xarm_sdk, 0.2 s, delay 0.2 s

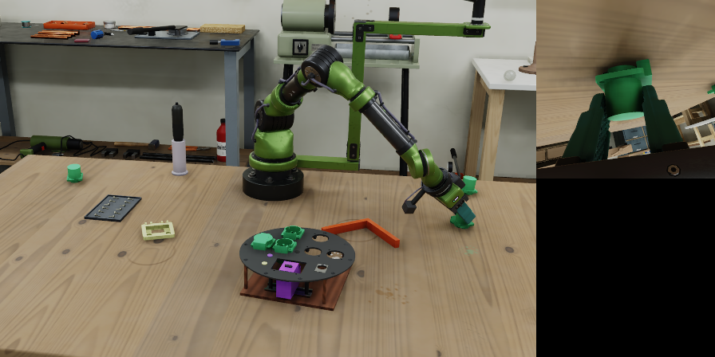R 166 491 798, -44 55 -71, -84 -53 12, 34. Camera 1726 242 1466, -92 -14 -36, -15 99 1
arm.set_servo_cartesian([166.1, 491.1, 797.8, 170.7, 44.2, -64.5])
arm.set_gripper_position(309)

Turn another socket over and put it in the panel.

arm.set_servo_cartesian([166.6, 490.1, 827.4, 170.4, 44.2, -65.0])
arm.set_gripper_position(0)
